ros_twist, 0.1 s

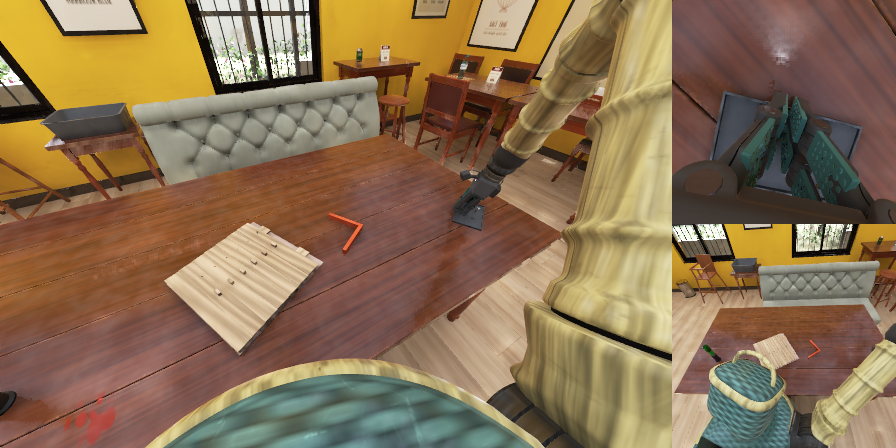R 665 -595 26, 16 18 -97, 74 -67 -1, 6. Base. Camera 131 -17 552, 71 -14 -69, -20 -98 0

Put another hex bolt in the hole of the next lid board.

twist: {linear: {x: 0.002, y: 0.002, z: 0.052}, angular: {x: 0.00, y: 0.00, z: 0.00}}
gripper: {position: 0.000}
cmd_vel: {linear: {x: 0.000, y: 0.000}, angular: {z: 0.00}}
